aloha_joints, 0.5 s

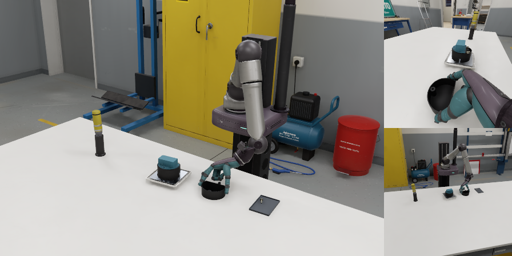R joints -35 50 8 110 98 -57 25, 496 164 28, 58 7 -81, 14 -99 2, 92, tips 15 -6 124, 24 103 125, 6 99 126, -10 40 65, -21 39 59. Torso joints 634. Base. Camera 1727 956 880, -74 -55 -38, -60 80 1
[-0.617, 0.879, 0.138, 1.923, 1.715, -1.002, 0.439, 0.96, 0.015, -0.006, 0.124, 0.024, 0.103, 0.125, 0.006, 0.099, 0.126, -0.010, 0.040, 0.065, -0.021, 0.039, 0.059, 0.634, 0.000, 0.000, 0.000]

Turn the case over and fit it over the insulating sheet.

[-0.611, 0.848, 0.144, 1.933, 1.728, -1.006, 0.416, 0.78, 0.015, 0.010, 0.126, 0.024, 0.095, 0.127, 0.006, 0.090, 0.125, -0.010, 0.040, 0.059, -0.021, 0.039, 0.054, 0.634, 0.000, 0.000, 0.000]
